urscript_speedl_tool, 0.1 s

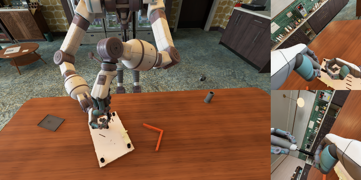R -143 560 367, 95 -21 -21, -20 6 -98, 0, tips 24 50 133, 28 66 135, 9 56 79. L -141 435 367, 6 100 4, 26 -5 96, 17, tips 23 -38 152, 34 -81 154, 7 -70 152. Base. Camera 1487, -1 68 73, 100 2 0

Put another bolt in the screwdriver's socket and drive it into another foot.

speedl(in_tool([0.000, 0.000, 0.000, 0.00, 0.00, 0.00]), a=5) # right
rq_move(255) # right
set_thumb([0.000, 0.000, 0.000]) # right
set_index([0.000, 0.000, 0.000]) # right
set_middle([0.000, 0.000, 0.000]) # right
speedl(in_tool([0.000, -0.004, -0.011, 0.00, -0.05, -0.06]), a=5) # left
rq_move(251) # left
set_thumb([0.000, 0.000, 0.000]) # left
set_index([0.000, 0.000, 0.000]) # left
set_middle([0.000, 0.000, 0.000]) # left
set_base([0.000, 0.000, 0.00])
